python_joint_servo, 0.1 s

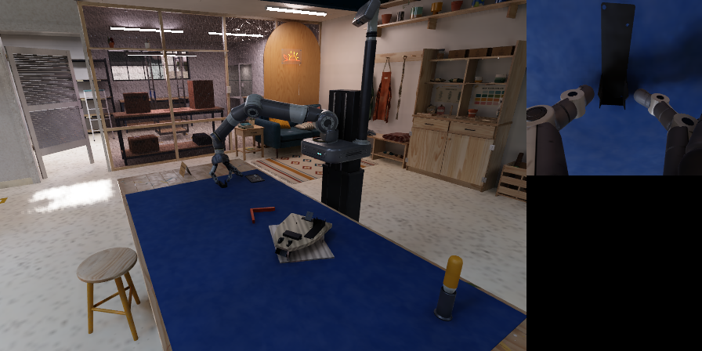R joints 29 73 -40 71 32 72 83, 480 -487 46, 1 13 -99, -100 3 0, 54, tips 0 -40 176, 30 124 157, 0 38 178, -30 125 157. Torso joints 819. Base. Camera 1134 1188 690, -47 -82 -33, -86 50 -2
arm.servo_j([0.503, 1.266, -0.701, 1.238, 0.560, 1.251, 1.445])
arm.gripper.move(0.054)
arm.move_thumb(0.000, -0.040, 0.176)
arm.move_index(0.030, 0.124, 0.157)
arm.move_middle(0.000, 0.038, 0.178)
arm.move_ring(-0.030, 0.125, 0.157)
torso.move(0.819)
base.move(0.000, 0.000, 0.000)

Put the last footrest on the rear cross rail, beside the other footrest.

arm.servo_j([0.503, 1.280, -0.695, 1.236, 0.574, 1.235, 1.448])
arm.gripper.move(0.055)
arm.move_thumb(0.000, -0.040, 0.175)
arm.move_index(0.030, 0.125, 0.157)
